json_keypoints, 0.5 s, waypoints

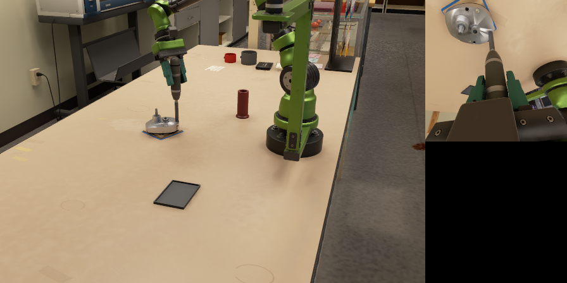R 377 20 176, -35 27 -90, -61 -79 1, 36. Camera -180 1260 576, 30 -86 -41, -94 -33 0
{"arm": {"points": [419.0, -11.7, 284.0, 394.0, 42.5, 176.1, 359.4, -2.1, 176.4]}}

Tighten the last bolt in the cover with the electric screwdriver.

{"arm": {"points": [418.0, -11.7, 278.9, 390.6, 39.6, 171.2, 360.9, 1.2, 171.3]}}
